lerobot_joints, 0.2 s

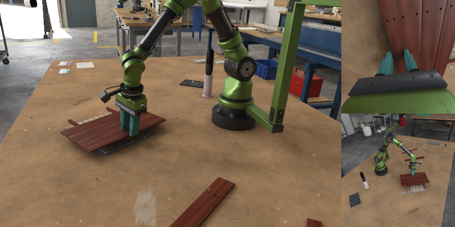R joints -10 29 8 108 -30 49 162, 406 87 48, 7 -11 -99, 56 -82 13, 33. Camera 472 911 459, -22 -89 -40, -97 23 2
{"j1.pos": -9.6, "j2.pos": 29.3, "j3.pos": 7.8, "j4.pos": 108.1, "j5.pos": -29.6, "j6.pos": 48.7, "j7.pos": 161.8, "grip.pos": 35}

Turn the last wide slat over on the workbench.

{"j1.pos": -9.5, "j2.pos": 29.0, "j3.pos": 7.9, "j4.pos": 108.3, "j5.pos": -29.6, "j6.pos": 48.8, "j7.pos": 161.5, "grip.pos": 35}
